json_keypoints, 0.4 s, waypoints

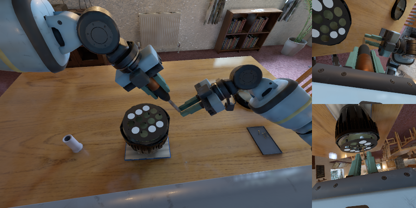R 426 -143 256, 0 77 -63, -100 0 0, 16. L 426 -56 360, 0 -57 -82, 0 -82 57, 31. Base. Camera 147 -10 628, 65 -8 -75, -12 -99 0
{"right": {"points": [426.7, -235.6, 332.2, 444.0, -142.8, 256.0, 408.2, -142.9, 256.2]}, "left": {"points": [425.7, 12.6, 458.8, 425.9, -76.8, 374.8, 425.8, -35.1, 345.8]}, "base": [0.0, 0.0, 0.000]}

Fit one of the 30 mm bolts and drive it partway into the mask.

{"right": {"points": [425.9, -243.7, 335.9, 443.5, -150.9, 259.8, 407.6, -151.0, 259.8]}, "left": {"points": [426.8, 11.7, 460.7, 427.1, -64.9, 367.7, 427.1, -47.6, 355.8]}, "base": [0.2, 0.0, 0.000]}
